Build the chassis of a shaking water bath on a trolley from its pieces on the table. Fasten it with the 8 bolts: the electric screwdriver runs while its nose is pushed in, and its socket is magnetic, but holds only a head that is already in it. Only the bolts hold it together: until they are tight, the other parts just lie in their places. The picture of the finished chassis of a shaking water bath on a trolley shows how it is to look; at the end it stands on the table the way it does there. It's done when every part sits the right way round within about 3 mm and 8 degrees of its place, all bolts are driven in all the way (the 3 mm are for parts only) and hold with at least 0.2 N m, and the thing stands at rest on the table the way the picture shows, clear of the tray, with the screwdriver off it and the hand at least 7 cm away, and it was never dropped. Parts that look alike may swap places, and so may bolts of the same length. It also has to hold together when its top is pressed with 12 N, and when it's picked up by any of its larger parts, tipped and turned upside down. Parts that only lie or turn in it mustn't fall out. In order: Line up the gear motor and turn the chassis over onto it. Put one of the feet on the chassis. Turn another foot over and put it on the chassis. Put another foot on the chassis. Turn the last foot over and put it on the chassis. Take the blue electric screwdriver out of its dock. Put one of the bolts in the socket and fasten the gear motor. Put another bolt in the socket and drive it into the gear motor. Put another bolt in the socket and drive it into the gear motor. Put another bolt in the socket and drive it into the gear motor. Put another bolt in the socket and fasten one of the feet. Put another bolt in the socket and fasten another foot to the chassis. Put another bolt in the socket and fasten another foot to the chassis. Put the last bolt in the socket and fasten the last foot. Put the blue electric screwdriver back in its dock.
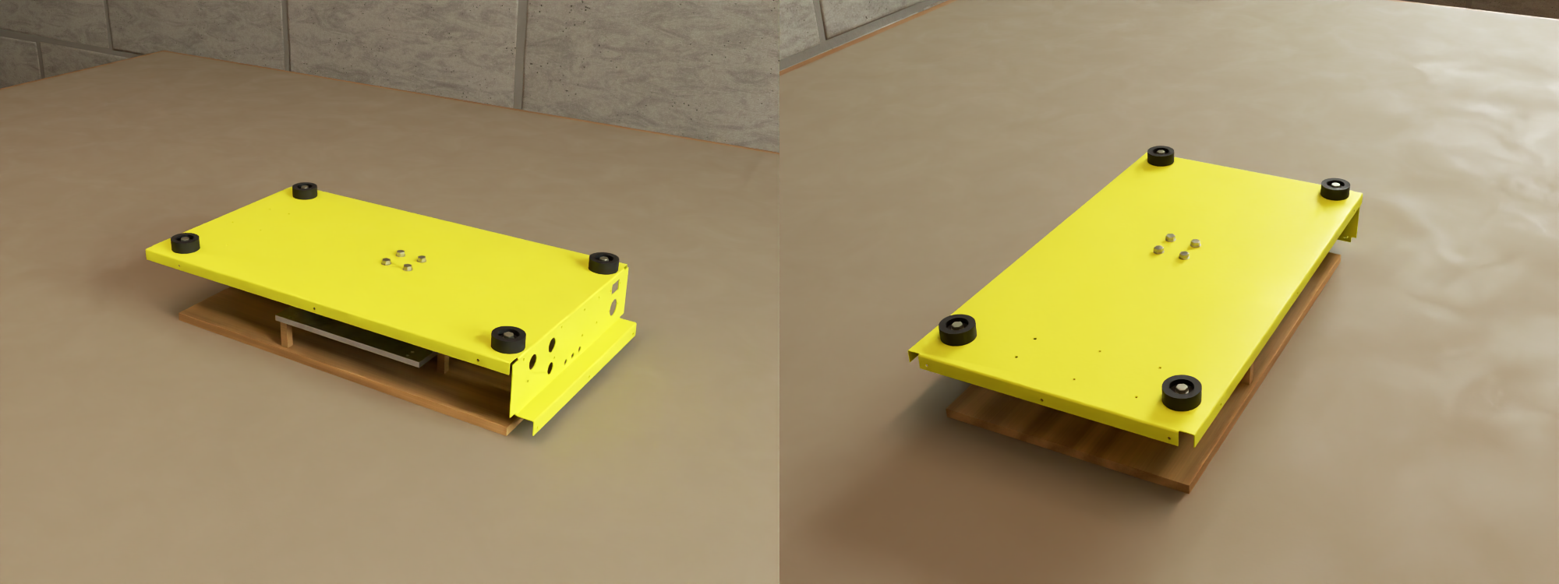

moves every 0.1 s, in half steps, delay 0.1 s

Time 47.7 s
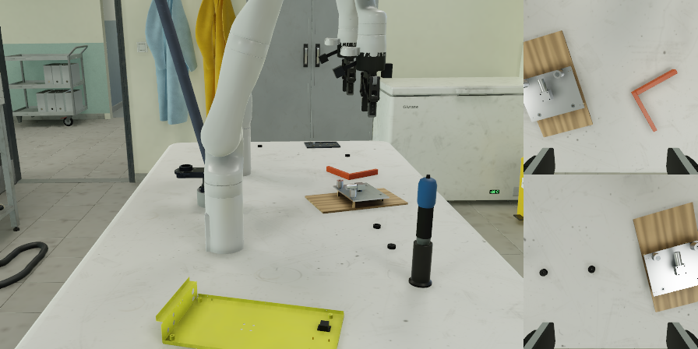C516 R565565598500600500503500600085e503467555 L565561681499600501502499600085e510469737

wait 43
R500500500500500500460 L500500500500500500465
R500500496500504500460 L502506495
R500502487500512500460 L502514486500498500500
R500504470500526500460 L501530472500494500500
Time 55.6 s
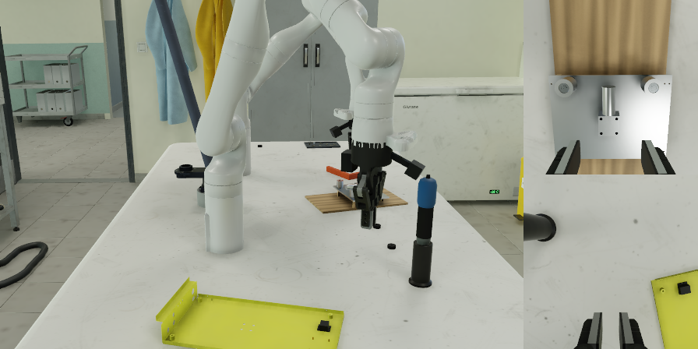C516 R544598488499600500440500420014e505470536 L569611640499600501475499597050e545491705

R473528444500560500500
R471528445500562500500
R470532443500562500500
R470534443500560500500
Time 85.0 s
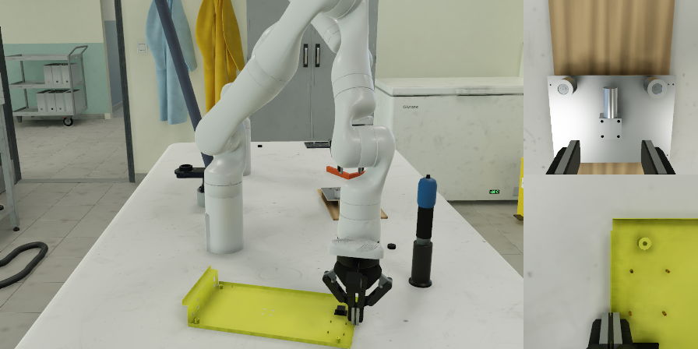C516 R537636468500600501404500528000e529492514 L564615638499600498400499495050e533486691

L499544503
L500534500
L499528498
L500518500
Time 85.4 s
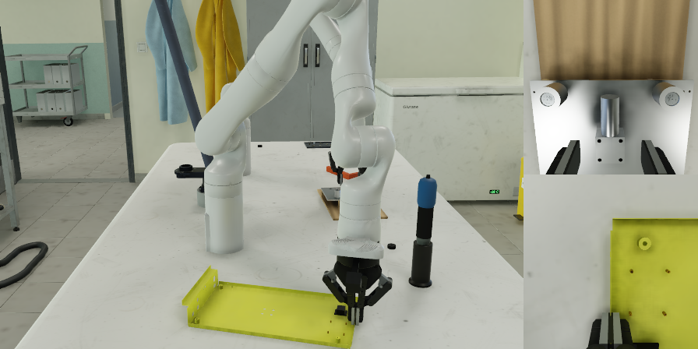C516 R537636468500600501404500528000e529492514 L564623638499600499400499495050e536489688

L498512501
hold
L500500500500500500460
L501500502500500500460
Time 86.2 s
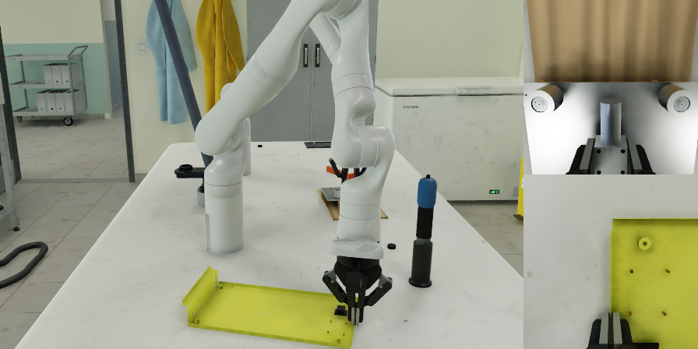C516 R537636468500600501404500528000e529492514 L564626638499600499400499495024e537490688

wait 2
L498498501
L493496504500506500500
L487494505500514500500
L486494507500520500500
L486496507500520500500
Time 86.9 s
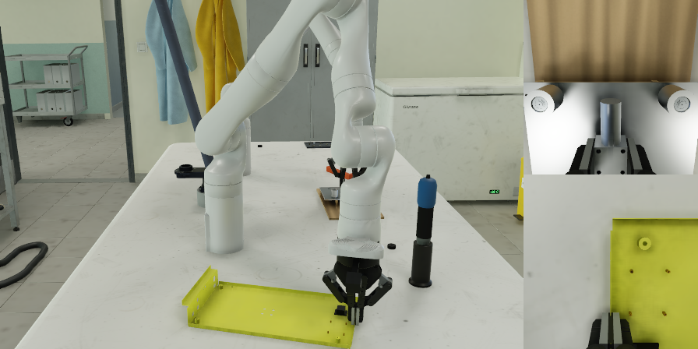C516 R537636468500600501404500528000e529492514 L562625639499600499400499502024e536489689

L488498506500514500500
L495498503
hold
L500500500500500500526
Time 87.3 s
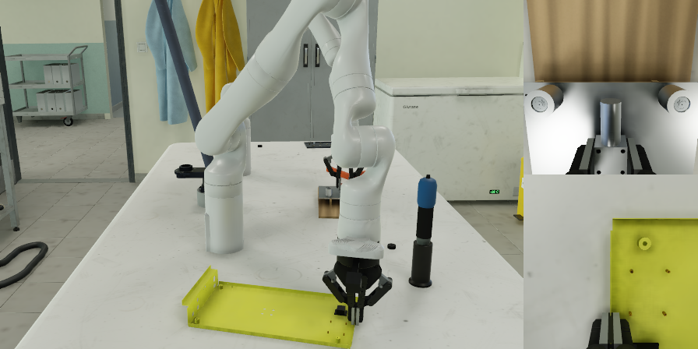C516 R537636468500600501404500528000e529492514 L560625640499600499401499510024e536489689

hold
L500498500
L500498500500500500500
hold
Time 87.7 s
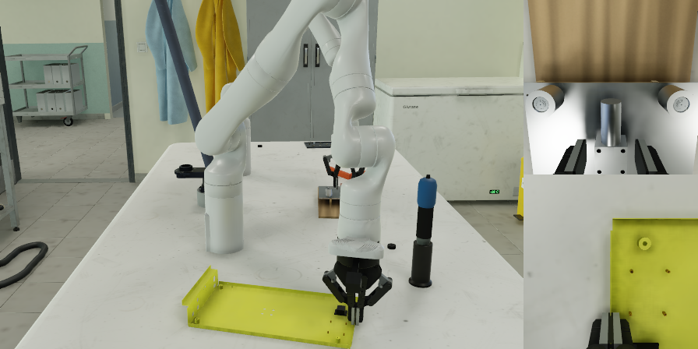C516 R537636468500600501404500528000e529492514 L560625639499600499401499510049e536489690

hold
hold
L500494500
L500484500
L498464501496500500500
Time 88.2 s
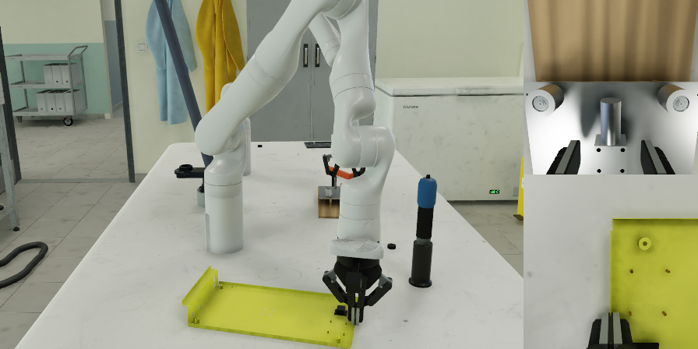C516 R537636468500600501404500528000e529492514 L560624639499600499401499510050e535488690

L497450506492500502536
L499446516483500502500
L504450525472500503500
L504454529466500504500
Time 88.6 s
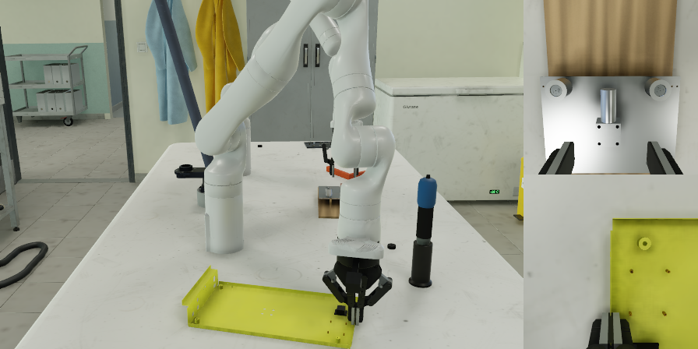C516 R537636468500600501404500528000e529492514 L559614642499599490401500510081e531481705

L501458529464500505500
L504460529464500505500
L507460530466500504500
L508460528466500504500
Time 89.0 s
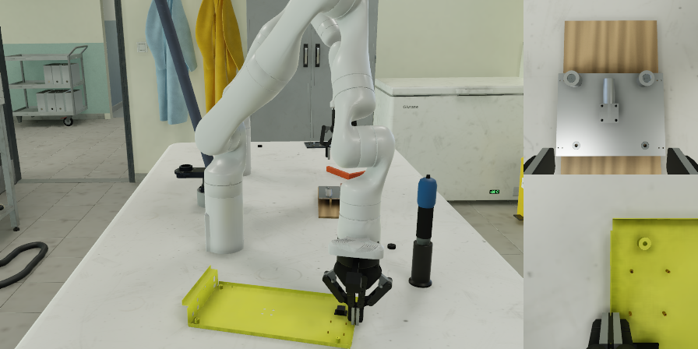C516 R537636468500600501404500528000e529492514 L560605648496594465401500511085e530478729

L508460528464500505500
L507460530463500506500
L506462529467500506500
L502470521473500505500
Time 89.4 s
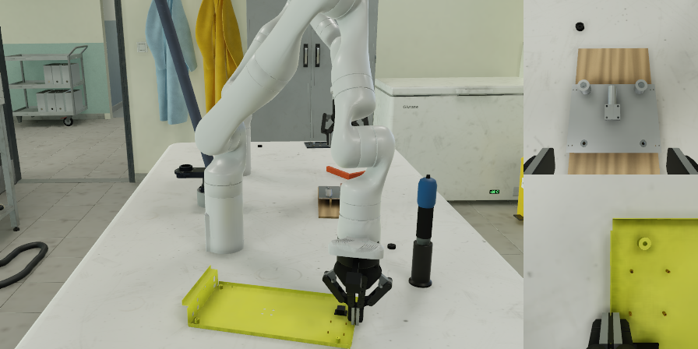C516 R537636468500600501404500528000e529492514 L562596655494582443401500511085e530483755

L499482512482502505500
L498492505
L501498502498500501500
hold
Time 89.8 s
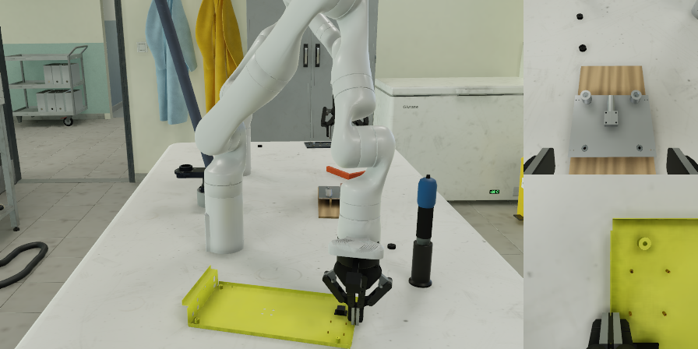C516 R537636468500600501404500528000e529492514 L562592657492576436401499511085e530487763

hold
hold
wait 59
R500500500 L499500503
R502494499498500496500 L500498513
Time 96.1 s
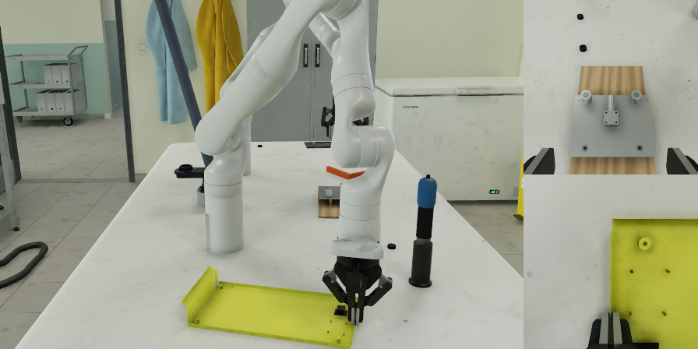C516 R537636468500600501404500528000e529492514 L562592658492576436401499511085e530487763

R500480500498500492500 L502498530
R500460504495500487500 L505498549
R501444511494498480500 L505500565
R504436521494494476500 L510502583
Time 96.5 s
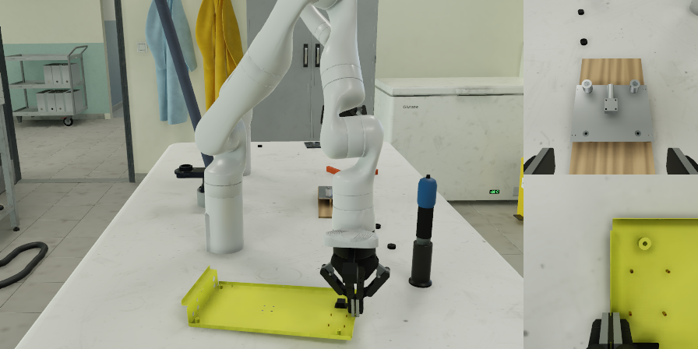C516 R537629470509600498404510526000e519484516 L563592668493576436401500511085e525488770

R509430529495490473500 L511502594
R514430544497484472500 L512502596
R516432552497480472500 L511502594
R514436561498476474500 L511502594
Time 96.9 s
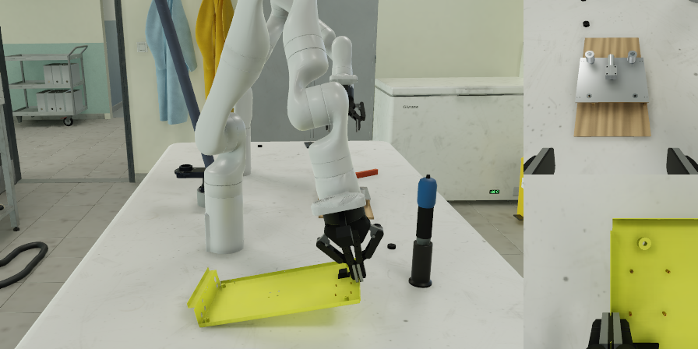C516 R540614479529596497405529513000e499472523 L565592688493576435401500511085e516491782

R510438562500474475500 L509502595
R507440564502474474500 L508500597
R506442563502476474500 L506500594
R505446565505476475500 L506502580
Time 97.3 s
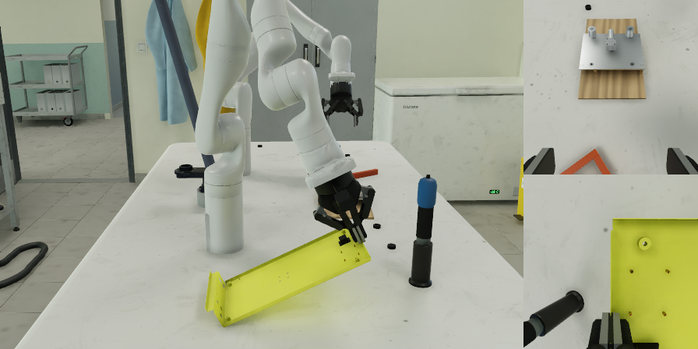C516 R542601492547588504412547495000e484467532 L567592708493576435401500511085e508495792

R502448564505474475500 L506504563
R500450561508474476500 L505502545
R500450556508474476500 L503500528
R497450556510474477500 L502500512
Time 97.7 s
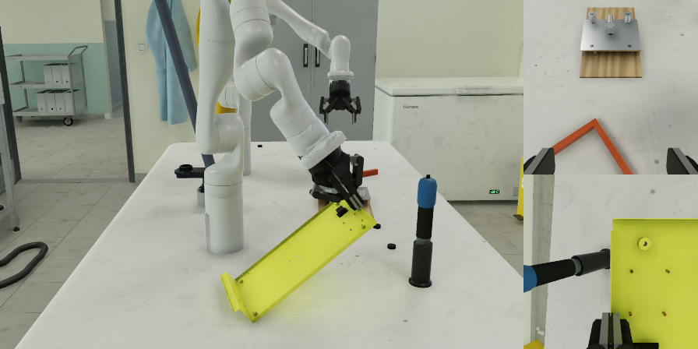C516 R542589506560579517424562480000e478465538 L568592719493576435401500511085e505497795

R497452556512472476500
R496456556512470476500
R495458555514470475500 L500500500500500500500
R494460553516472478500
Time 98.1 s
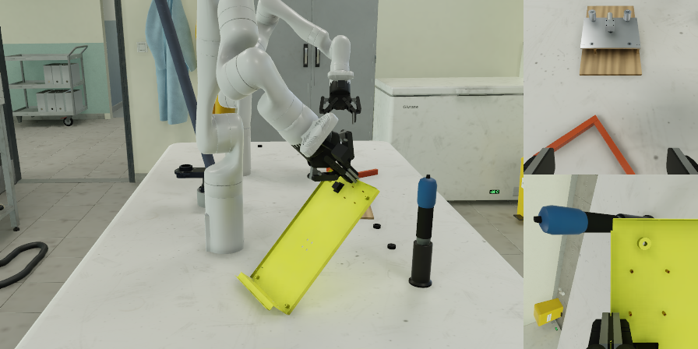C516 R541579518567565535442576470000e476465536 L568592719492576435401499511085e505497795

R493464547517474480500
R494468544518472479500
R494470541518472479500
R494470539519472481500
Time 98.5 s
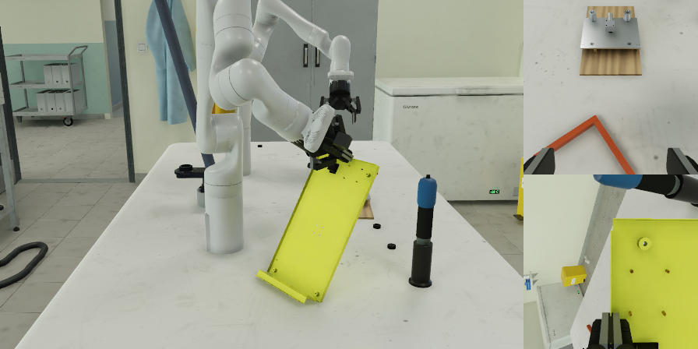C516 R539571528567550555461587469000e477467527 L568592719492576435401499511085e505497796

R493472538520472483500
R494476537520474483500
R495478534521474484500
R497478533522472486500
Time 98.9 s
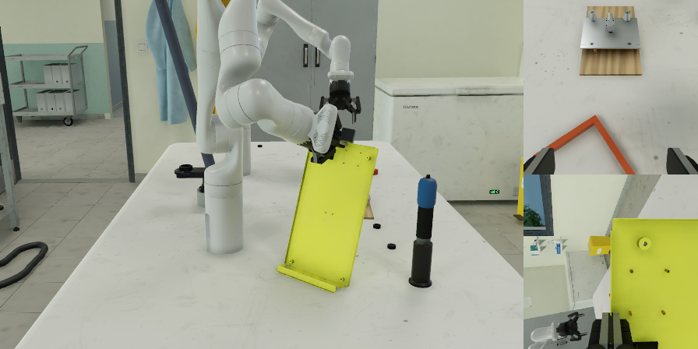C516 R538566536560532573479595476000e479472514 L568592719492576435401499511085e505497796

R500480530522472486500
R500484530522474486500
R500486527523478488500
R503486528523484488500
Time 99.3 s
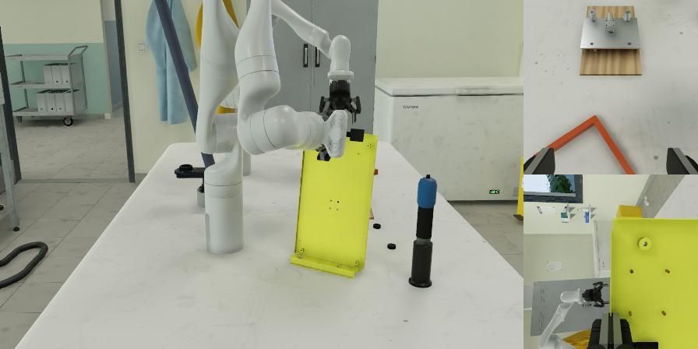C516 R538562542547514587492599488000e484480501 L568592719492576435401499511085e505497795

R507490521521490489500
R507492517516494492500
R505494509510498497500
hold
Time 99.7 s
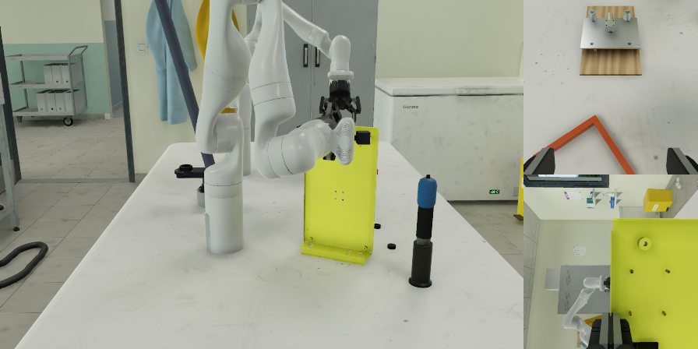C516 R539560545543501591498600500000e488487493 L568592719492576435401499511085e505497795

R500498500502500499500
hold
hold
R500500500
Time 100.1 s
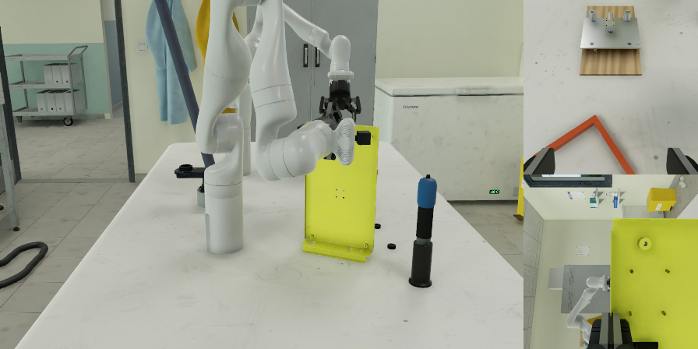C516 R539560545542500591499600500000e488487493 L568592719492576435401499511085e505497795

hold
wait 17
R501496502
R501490506
R506484520500498500500
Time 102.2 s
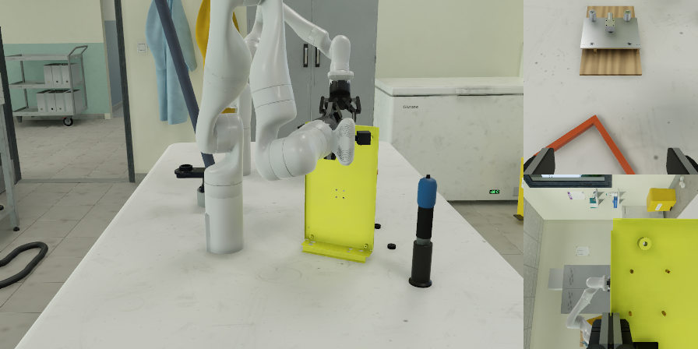C516 R539559546542500591499600500000e488486494 L568592719492576435401499511085e505497795

R510480536
R517476554502498499500
R522476568502496499500
R524474571501496502500
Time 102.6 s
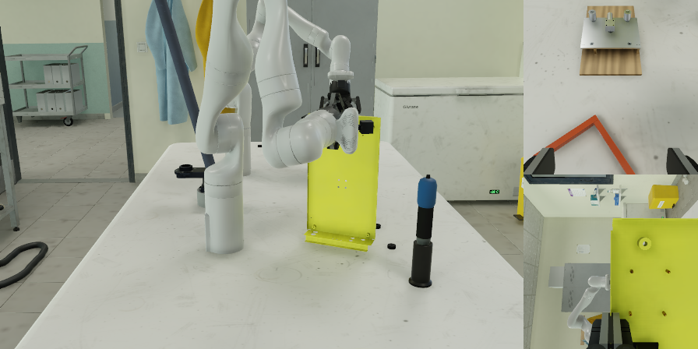C516 R542555557540500592499600500000e490482500 L568592719492576435401499511085e505497795

R524472567501496502500
R524470568500496500500
R526468572500496500500
R527464574500496500500
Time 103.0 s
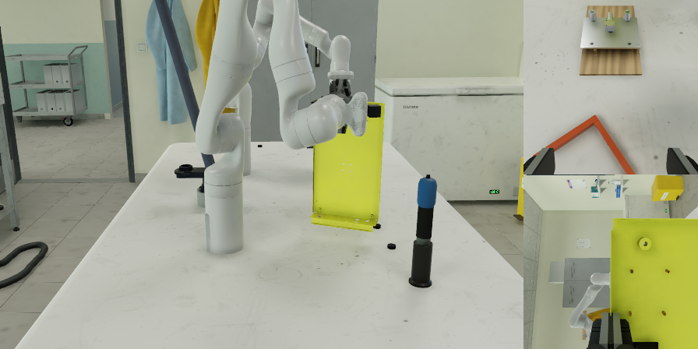C516 R548549572537500593498600500000e493476511 L568592719492576435401499511085e505497795

R527460569
R528458567500498500500
R531458563500496500500
R532456562502496499500
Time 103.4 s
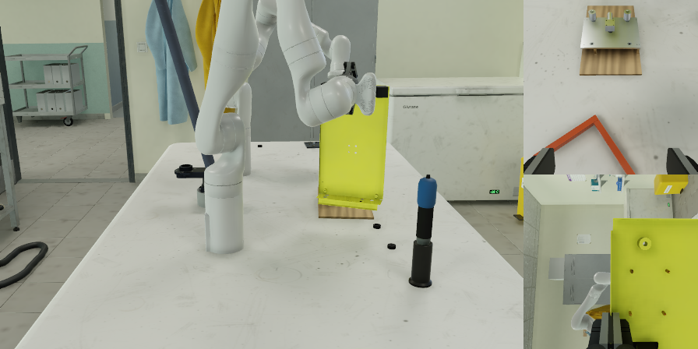C516 R554540587533501594498600500000e494471524 L568592719492576435401499511085e505497795

R533454564502498499500
R534454566500498500500
R537450566500496500500
R539452565
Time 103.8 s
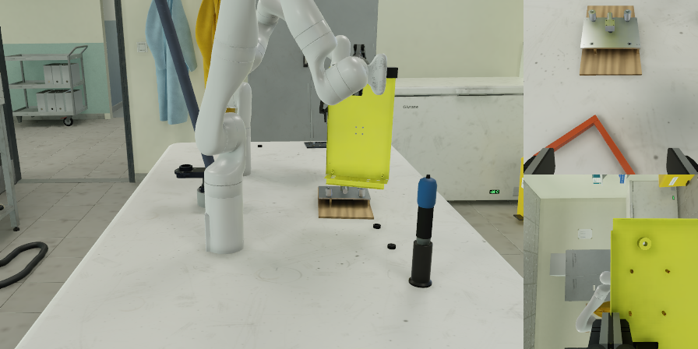C516 R562531601530501596498600500000e492467534 L568592719492576435401499511085e505497795

R540458567501498497500
R536464565501498497500
R534464561502498499500
R532464562500498500500
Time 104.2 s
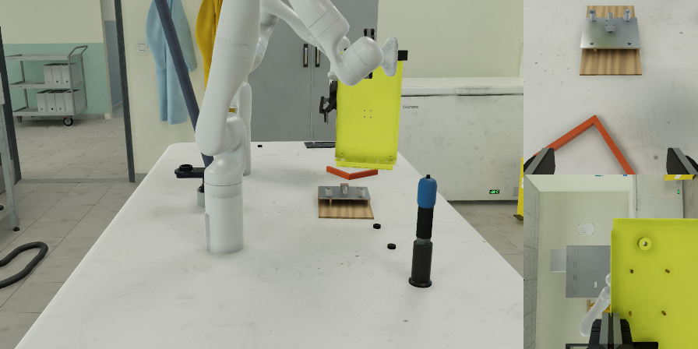C516 R569523615527500596498600500000e494467539 L568592719492576435401499511085e505497795

R532466569500496500500e507500510
R529468573
R525472575502498499500
R521480575502498499500
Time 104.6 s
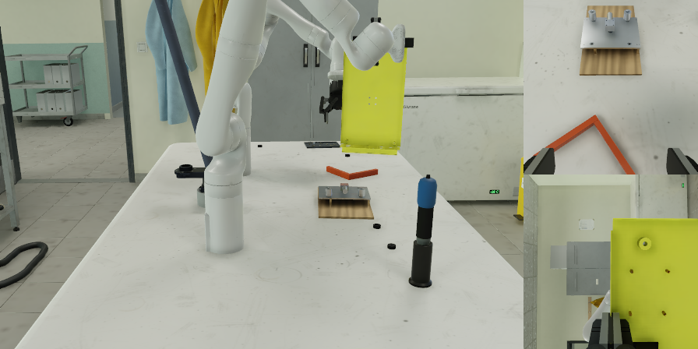C516 R575516631523500597498600500000e497467541 L568592719492576435401499511085e505497795

R517492572500498500500
R512504575500496500500
R509514579500496500500
R501524579500498500500
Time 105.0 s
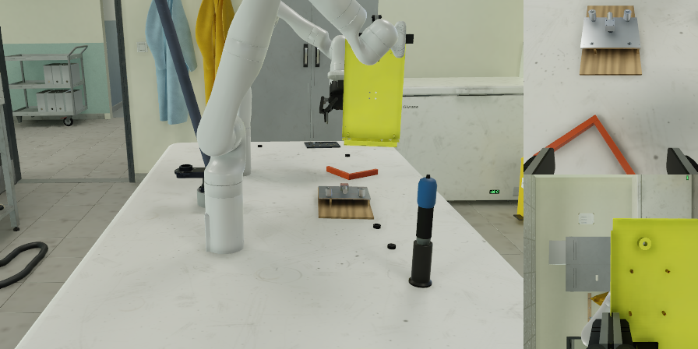C516 R578517648520500598499600500000e506469543 L568592719492576435401499511085e505497795

R490532575500496500500
R485544571
R488556567501496502500
R481564562501496502500
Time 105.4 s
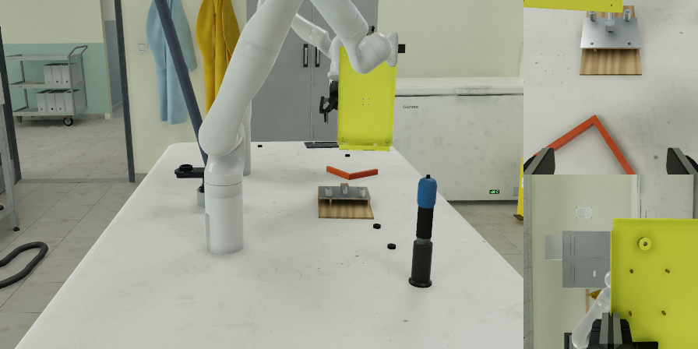C516 R575527663517500599499600500000e518474547 L568592719492576435401499511085e505497795

R475566556501496502500
R472564551500496500500
R474562545500496500500e560538525
R472562542501496502500
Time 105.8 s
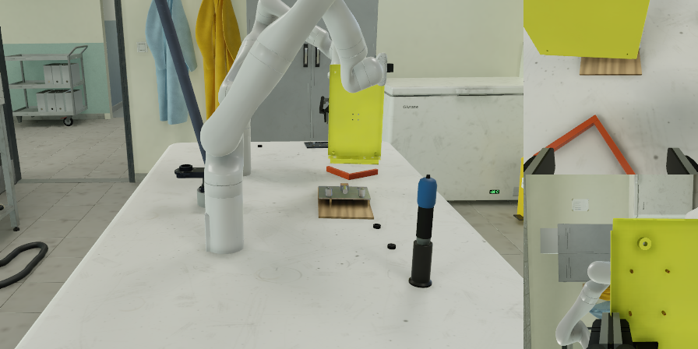C516 R570541675514500599500600500000e531481553 L568592719492576435401499511085e505497795

R468566539501494502500
R471564535
R479558529499496503500
R483544520
